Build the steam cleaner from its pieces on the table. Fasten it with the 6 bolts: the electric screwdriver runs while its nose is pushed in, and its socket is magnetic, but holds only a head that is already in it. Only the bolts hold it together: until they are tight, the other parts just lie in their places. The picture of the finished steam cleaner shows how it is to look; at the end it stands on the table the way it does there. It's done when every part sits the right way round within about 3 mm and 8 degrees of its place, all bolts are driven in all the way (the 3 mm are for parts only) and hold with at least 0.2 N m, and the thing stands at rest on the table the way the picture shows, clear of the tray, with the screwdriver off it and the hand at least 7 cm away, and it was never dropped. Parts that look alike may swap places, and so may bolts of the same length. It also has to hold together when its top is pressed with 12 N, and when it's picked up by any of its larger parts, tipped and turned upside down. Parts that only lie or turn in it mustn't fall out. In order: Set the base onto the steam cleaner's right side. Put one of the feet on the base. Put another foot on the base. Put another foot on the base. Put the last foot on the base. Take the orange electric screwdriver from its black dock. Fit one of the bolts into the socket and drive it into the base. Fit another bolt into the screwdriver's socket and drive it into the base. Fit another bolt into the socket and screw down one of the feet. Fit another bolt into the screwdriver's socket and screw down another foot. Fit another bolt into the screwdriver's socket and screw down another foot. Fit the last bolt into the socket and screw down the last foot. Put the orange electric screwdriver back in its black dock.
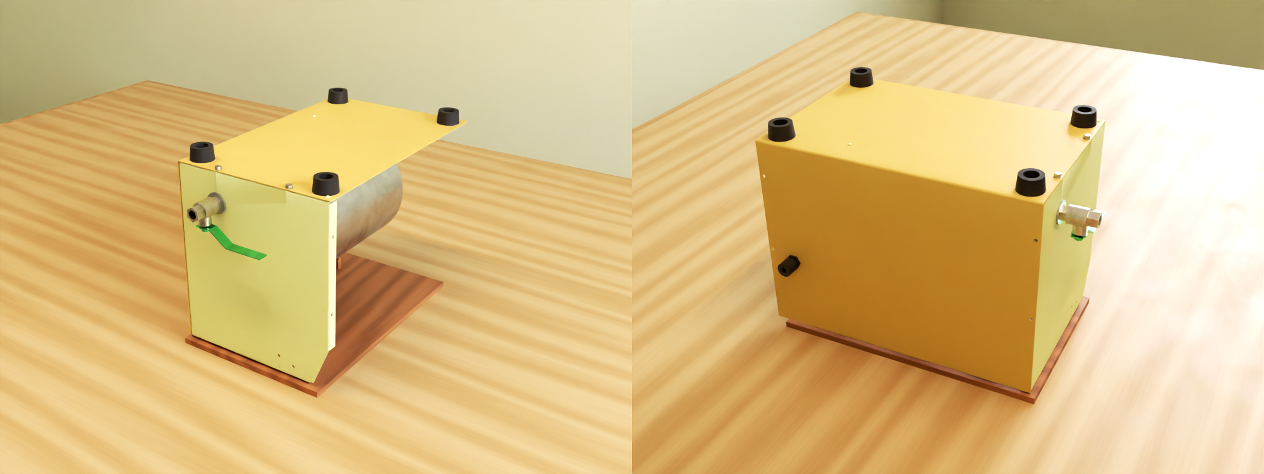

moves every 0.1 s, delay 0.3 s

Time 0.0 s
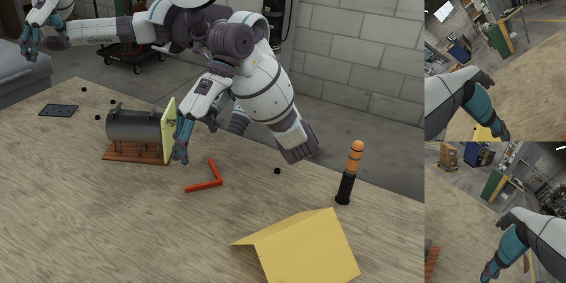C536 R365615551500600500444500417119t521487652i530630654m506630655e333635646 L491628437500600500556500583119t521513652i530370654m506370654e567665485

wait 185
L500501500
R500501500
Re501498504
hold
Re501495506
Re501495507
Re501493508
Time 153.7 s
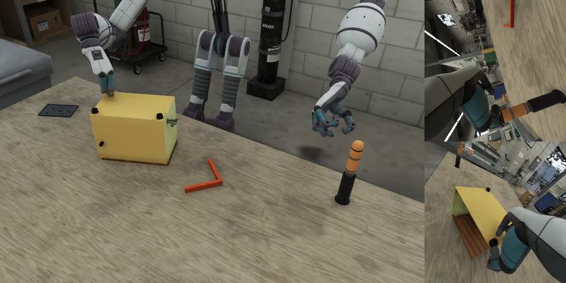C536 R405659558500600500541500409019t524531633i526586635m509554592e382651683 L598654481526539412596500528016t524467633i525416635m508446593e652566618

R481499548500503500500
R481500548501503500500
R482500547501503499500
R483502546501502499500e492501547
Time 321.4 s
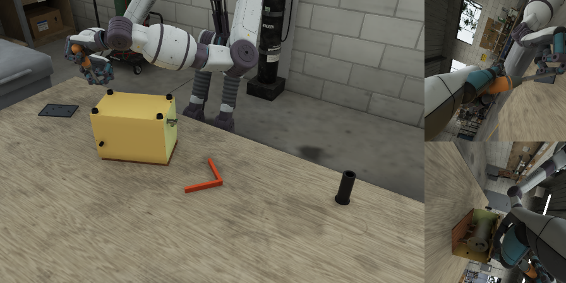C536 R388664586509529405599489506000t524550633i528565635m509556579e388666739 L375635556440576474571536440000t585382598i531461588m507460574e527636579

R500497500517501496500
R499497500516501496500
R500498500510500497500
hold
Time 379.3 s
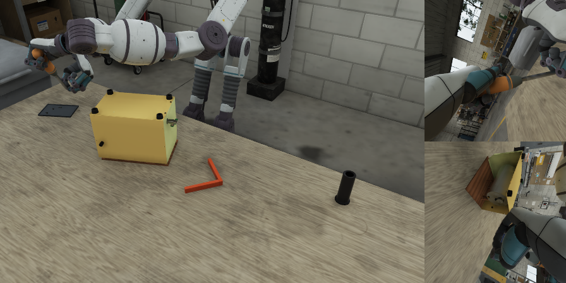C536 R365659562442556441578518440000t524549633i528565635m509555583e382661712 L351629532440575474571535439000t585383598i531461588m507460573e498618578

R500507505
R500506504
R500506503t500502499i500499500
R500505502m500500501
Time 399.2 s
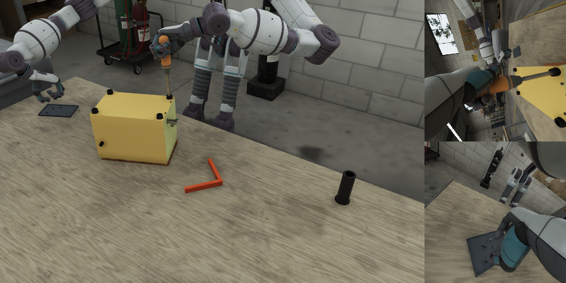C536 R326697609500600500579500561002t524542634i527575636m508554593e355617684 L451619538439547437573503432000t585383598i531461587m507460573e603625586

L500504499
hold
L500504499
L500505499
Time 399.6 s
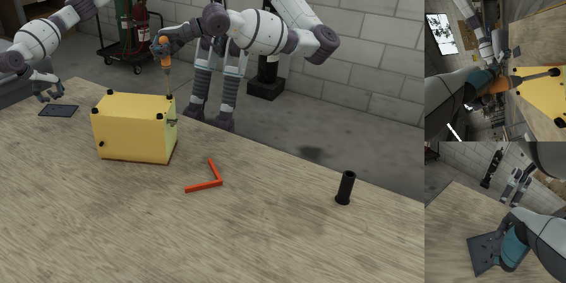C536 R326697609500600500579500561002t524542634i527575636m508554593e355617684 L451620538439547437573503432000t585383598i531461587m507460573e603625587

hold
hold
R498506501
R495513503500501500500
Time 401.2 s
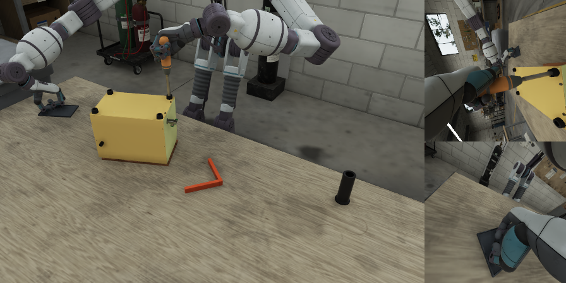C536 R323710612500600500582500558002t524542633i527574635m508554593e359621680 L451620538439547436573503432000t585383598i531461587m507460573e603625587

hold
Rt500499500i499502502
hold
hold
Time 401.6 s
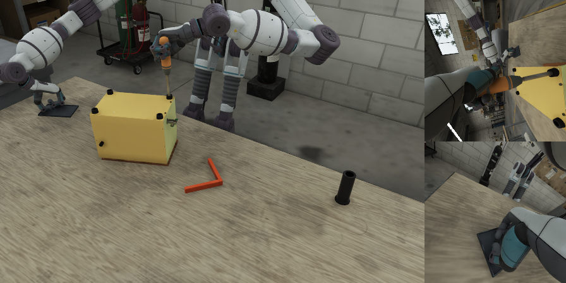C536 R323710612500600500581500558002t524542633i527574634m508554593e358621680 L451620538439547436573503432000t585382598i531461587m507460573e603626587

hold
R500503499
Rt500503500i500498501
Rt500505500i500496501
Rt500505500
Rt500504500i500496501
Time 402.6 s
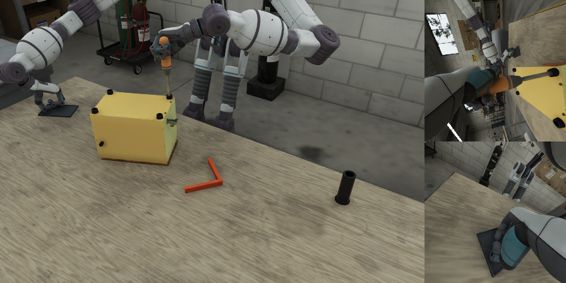C536 R323710612500600500581500558000t524547633i527570635m508554593e358621680 L451620538439547436573503432000t585382598i531461587m507460573e603626587

Rt500502498i500498499m500500498
Rm500499496
hold
Rm500500496
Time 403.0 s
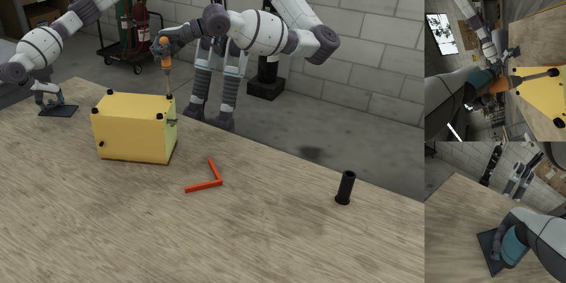C536 R323710612500600500581500558000t524549633i528566635m508554593e358621680 L451620538439547436573503432000t585382598i531461587m507460573e603626587

R500501499m500500496
R500499499
R500496499t501502499m500501497
R499492500t501503499i501497499
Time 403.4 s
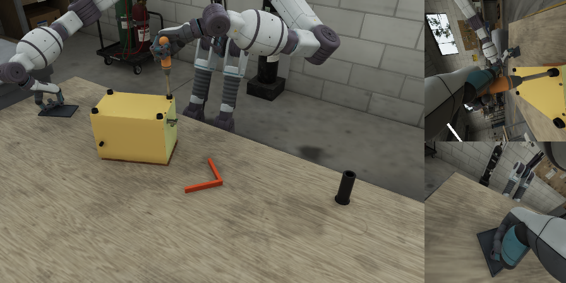C536 R323710612500600500581500558000t524549632i528566634m508554588e358621680 L451620538439547437573503432000t585382598i531461587m507460573e603625587

R499488500t501504499m500501497
R500486499t501504498i501496498m500500497
R500489499500500499500t500505498m500500496e495493503
R500495499m500501497
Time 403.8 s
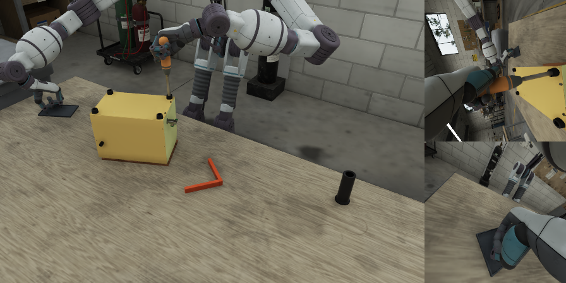C536 R323708612500600500581500558000t524549632i528566635m508555584e358620681 L451621538439547437573503432000t585382598i531461587m507460573e603625587

Rt501505498 L500506499
Rm500501499
hold
hold
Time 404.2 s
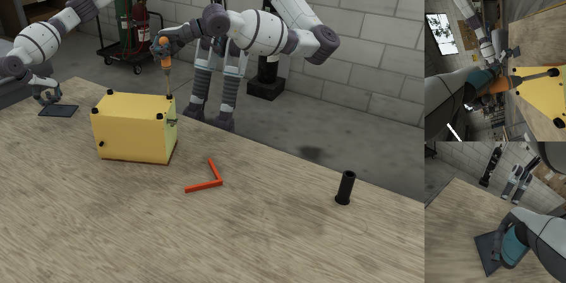C536 R323703611500600500581500558000t524550633i528566635m508555580e356618683 L451620538439547437573503432000t585382598i531461587m507460573e603625587

L499505499
Rm500500499
L500505499
hold
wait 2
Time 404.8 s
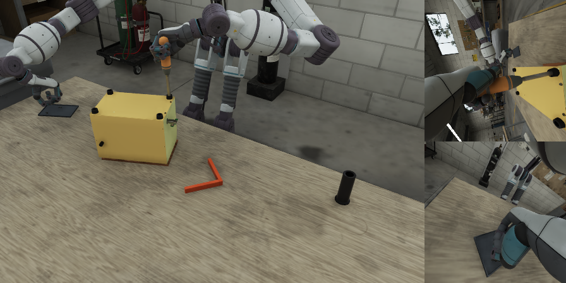C536 R323703611500600500581500558000t524550633i528566635m508556578e356618683 L451621538439547437573503432000t585382598i531461587m507460573e603625587

hold
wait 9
R500499499
R501490499499500499500 L500504500
R504480497497499498500 L500503500
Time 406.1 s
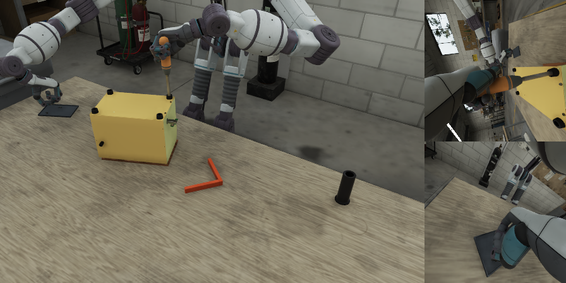C536 R323703611500600500581500558000t524550633i528566635m508556578e356618683 L451621538439547437573503432000t585382598i531461587m507460573e603625587

R512476490488497491500 L501502501
R523476480479495483500 L502500501
R527476476474497480500 L501498501
R528476474472501479500 L501496501
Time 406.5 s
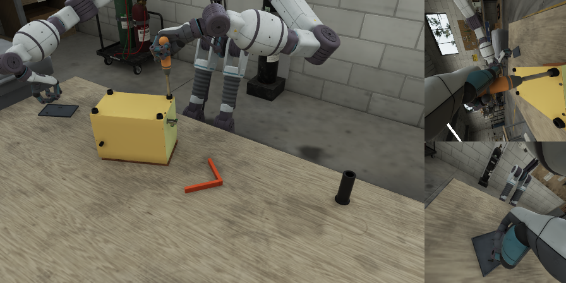C536 R324699611502600498581500559000t524550633i528566635m508556578e354617685 L451620538439547437573503432000t585382598i531461587m507460573e603625587

R528477474472505479500e499515527 L501491501
R529477474472508480500 L500484501
R530477475472513481500 L490482500502500500500
R531479476474517482500 L478488499504500499500
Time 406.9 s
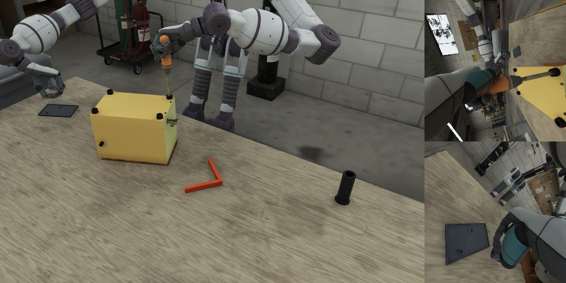C536 R336688599527590465579501561000t524550633i528566635m508556578e352620695 L451619538438546436573503432000t585383598i531461588m507460573e604625587

R531481476476521483500 L463496498506500499500
R530482475478524484500e519536543 L453503496508501499500
R529482475480527487500 L449506496509501499500
R528481475483527489500 L449506496508500499500
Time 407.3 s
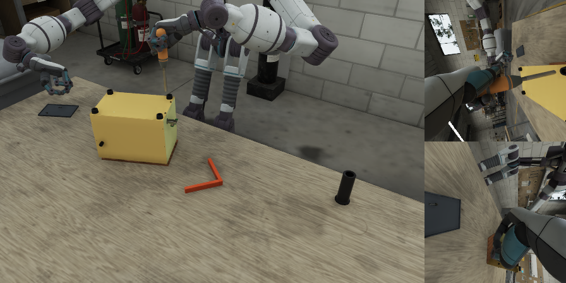C536 R350676587536560429589500546000t524550633i528566635m508556578e354630709 L447613538438547437573505432000t585383598i531461588m507460573e598625583

R521481478489518493500 L450507496508500499500
R511483480495508497500e507507497 L450507495508500499500
R503487482 L449508495509500499500
R501494487499500499500 L448509495509501499500
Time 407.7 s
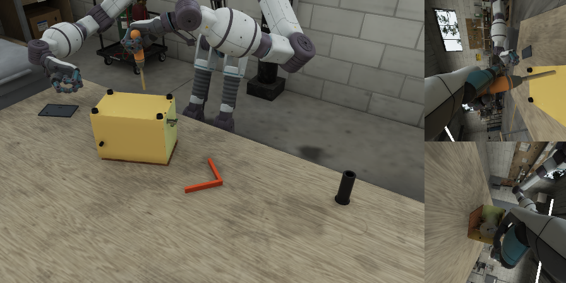C536 R361667574514533407599492511000t524550633i528566635m508556578e363645725 L426616537438555444572512432000t585383598i531461588m507460573e576629576

R501498494 L448509496508501499500
L448506497508500499500
L449507497508500499500
L450508496508500500500
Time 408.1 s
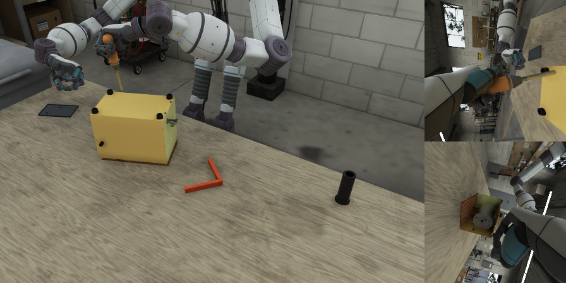C536 R364661567508529405599489505000t524550633i528566635m508556578e365646722 L404620535438562452572520433000t585383598i531461588m507460573e553630573

L450509496508500500500
L450509495509500499500
L450508494508500499500
L451508495508500499500
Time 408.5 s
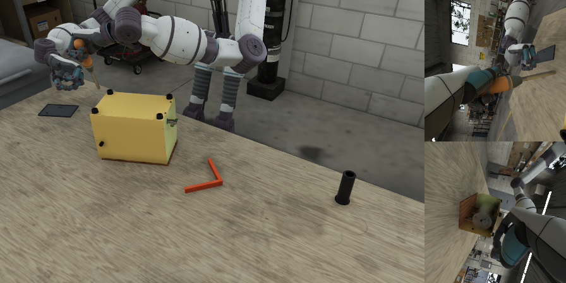C536 R364660566508528404599489505000t524550633i528566635m508556578e365646721 L381623534438568460571527435000t585383598i531461588m507460573e530628573

L460506497506500500500
L472503498504500500500
L486501498
hold
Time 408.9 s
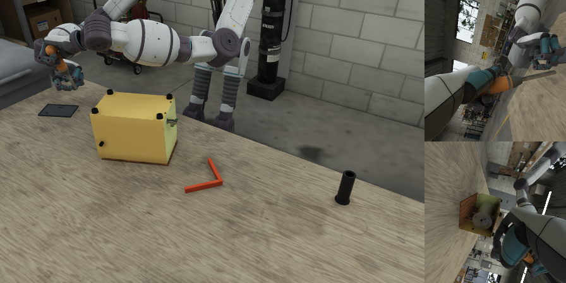C536 R364661566508528404599489505000t524550633i528565635m508556578e365646721 L359627532439573470571534438000t585383598i531461588m507460573e507623577

L502499500
Rt502504497
hold
hold
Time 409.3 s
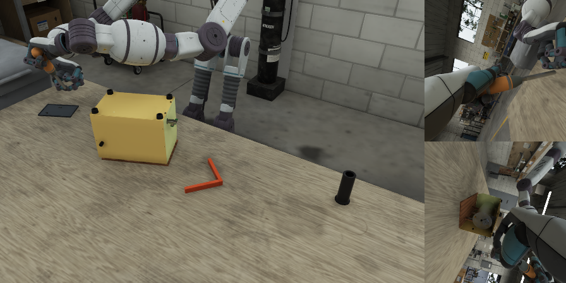C536 R364660566508528404599489505000t524550633i528565635m508556578e365646721 L351628532438574472571536439000t585383598i531461587m507460573e498619579

Ri500497499
R500500500
hold
L500499500501500499500
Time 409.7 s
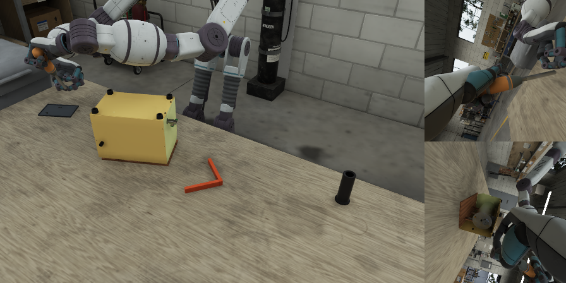C536 R364660566508528404599489505000t525550633i528565634m508556578e365646721 L351628532438574472571536439000t585383598i531461587m507460573e498620579

hold
hold
hold
hold
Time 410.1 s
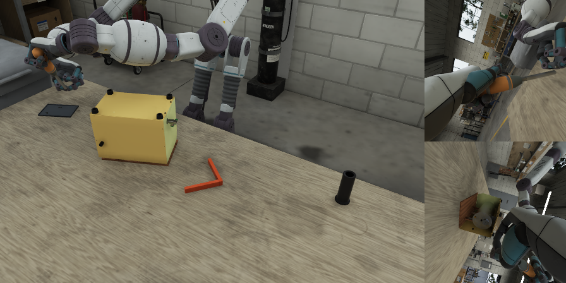C536 R364661566508528404599489505000t525550633i528565635m508556578e365646721 L351628532439574472571536439000t585383598i531461587m507460573e498620579

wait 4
Rt500505498
hold
Rt500505497
Ri501496498
hold
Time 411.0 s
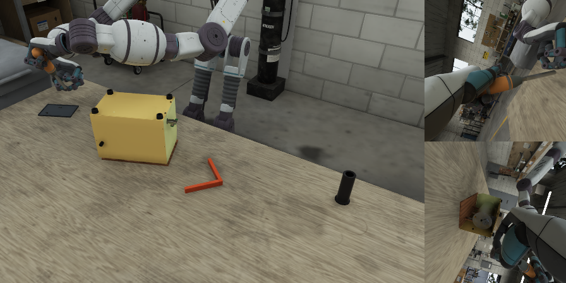C536 R364661566508528404599489505000t525550633i528565635m508556578e365646721 L351628532439574472571536439000t585383598i531461587m507460573e498619579

hold
hold
hold
hold
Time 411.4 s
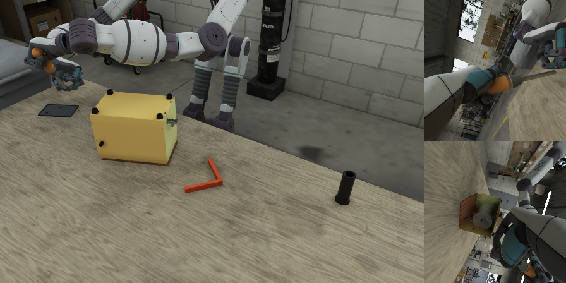C536 R364661566508528404599489505000t525550633i528565635m508556578e365646721 L351628532439574472571536439000t585383598i531461587m507460573e498619579

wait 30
Rt500506497
R501499498t501507496i501494497
R502499496
R502499495
R502499495
R502499495
R502499495
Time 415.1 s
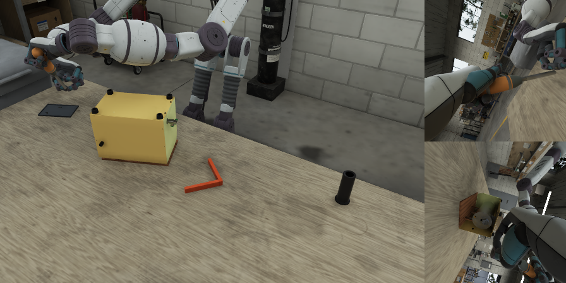C536 R364660565508528404599489505000t524550633i528565635m508556578e365646720 L351628532439574472571536439000t585383598i531461587m507460573e498619579

R501499496
R501498497t501508495
R501498498
R501497499
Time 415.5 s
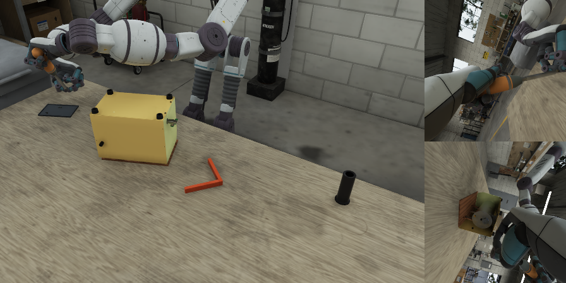C536 R365660563508528404599489505000t525550633i528565635m508556578e365646718 L351628532439574472571536439000t585383598i531461587m507460573e498619579

R501497500
R500497500
hold
R500499500
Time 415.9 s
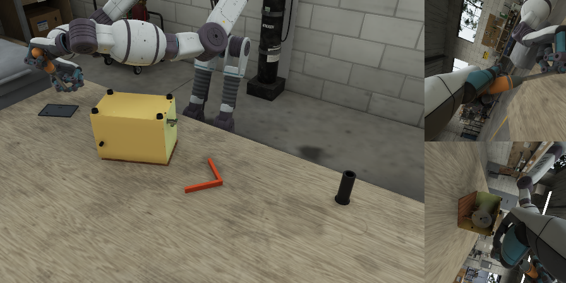C536 R365659562508528404599489505000t524550633i528565635m508556578e365646717 L351628532439574472571536439000t585383598i531461587m507460573e498619579

R500499500
R500498500
hold
hold
hold
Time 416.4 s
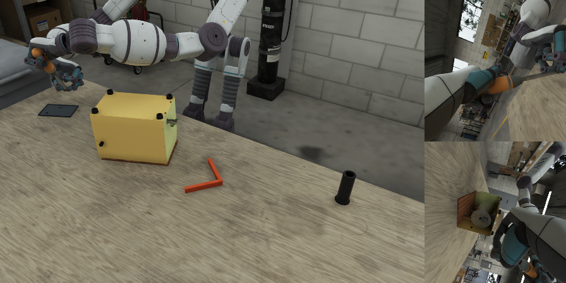C536 R365659562508528404599489505000t524550633i528565635m508556578e365646717 L351628532439574472571536439000t585383598i531461587m507460573e498619579

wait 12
R500500499
R500500498
R500500498
R500499498
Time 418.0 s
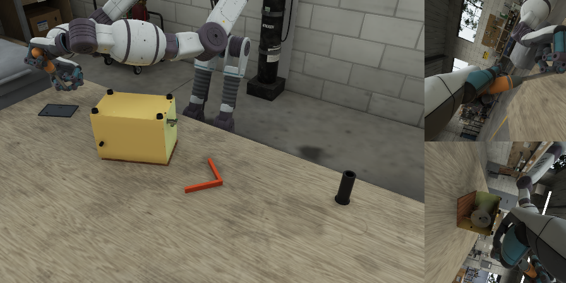C536 R365658562508528404599489505000t525550633i528565635m508556578e365646717 L351628532439574473571536439000t585383598i531461587m507460573e498619579

R500499498
R500499498501500500500
R500499499507501499500
R500497499513501498500
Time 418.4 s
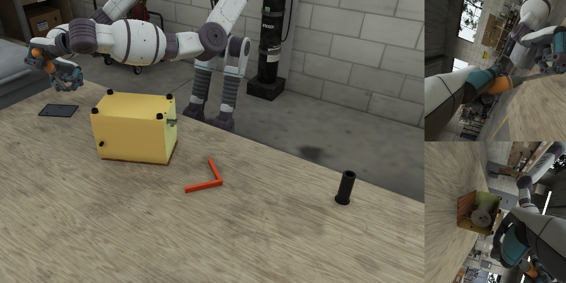C536 R365659561508528404599489505000t525550633i528565635m508556578e365646716 L351628531439574472571536439000t585383598i531461587m507460573e498619579

R500496499516501497500
R500496500518501497500
R500496500518500497500
R499496499516500497500
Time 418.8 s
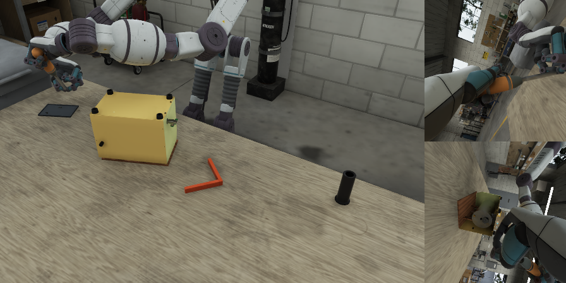C536 R365659561508537408599487503000t525550633i528565635m508556578e363643715 L351628531439574472571536439000t585383598i531461587m507460573e498619579

R499497499510501498500
hold
hold
hold
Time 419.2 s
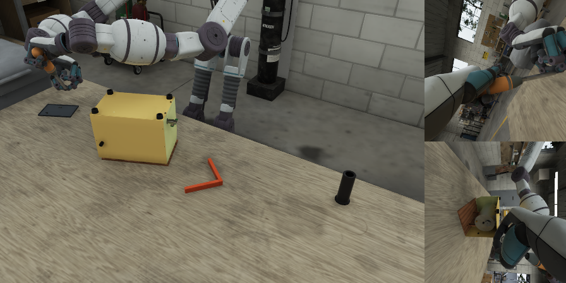C536 R365658561510560420598482498000t525550633i528565635m508556578e357634710 L351628531439574472571536439000t585383598i531461587m507460573e498619579

hold
hold
hold
hold
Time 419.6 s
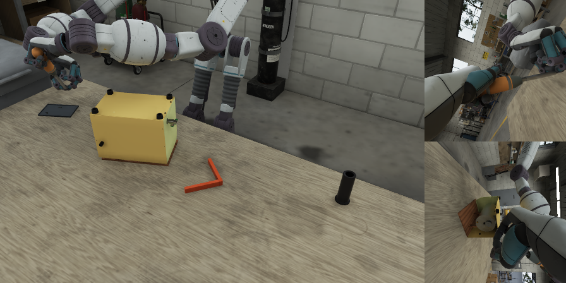C536 R365658562509561421598481497000t525550633i528565635m508556578e357634710 L351628531439574472571536439000t585383598i531461587m507460573e498619579

R500499500500501501500
R501499501500503503500e496495507
R501499501500507504500
R502499500501510506500
R502500501501512507500i501494498
R502499501500512507500
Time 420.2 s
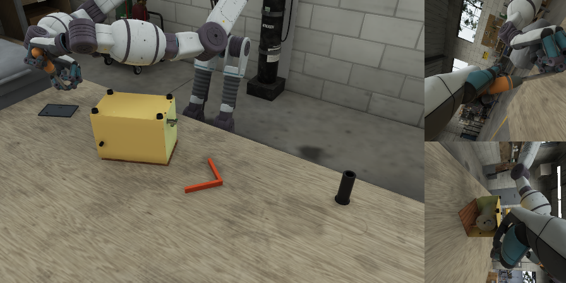C536 R365659562507561421598483495000t525550633i528565635m508556578e356633711 L351628531439574472571536439000t585383598i531461587m507460573e498619579

R502500501500512507500
R502500500501511507500
R501500500501508505500i501495498
R501500500500504502500t500506496i500496498m500500501
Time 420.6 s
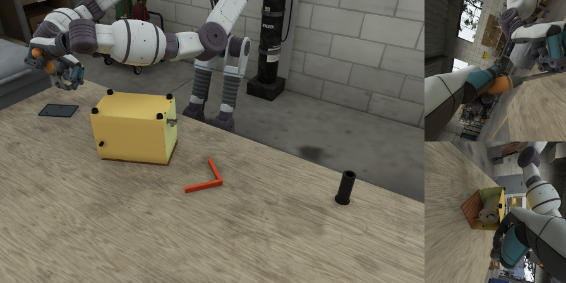C536 R365658562488562422597493479000t524550633i528565635m508556578e353630718 L351628532439574472571536439000t585383598i531461587m507460573e498619579

Rt500505497i500497499m500499502
Rt500504497i499499499m500499504
Rm500499504
Ri500499500m500499504
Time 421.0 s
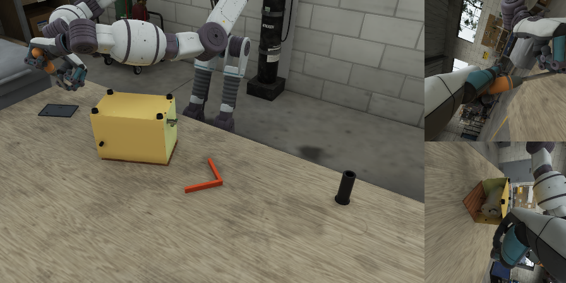C536 R365658562474561425594500467000t524550633i528565635m508556579e352628720 L351628532439574472571536439000t585383598i531461587m507460573e498619579

hold
Rt501503499
Ri501498499m500501500
Ri501497499m500501499
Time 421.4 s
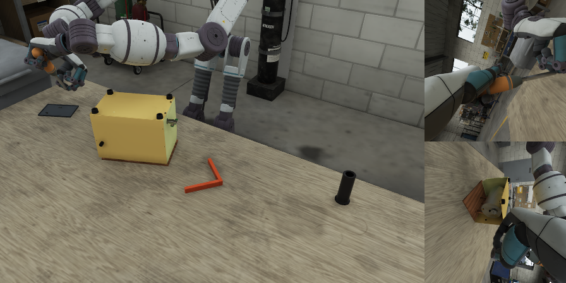C536 R365658562474561425594500467000t524550633i528565635m508554584e352628720 L351628532439574472571536439000t585383598i531461587m507460573e498619579

Rm500501498
R501501500m500500497
R501503501i500498499
R501506503
R501507505
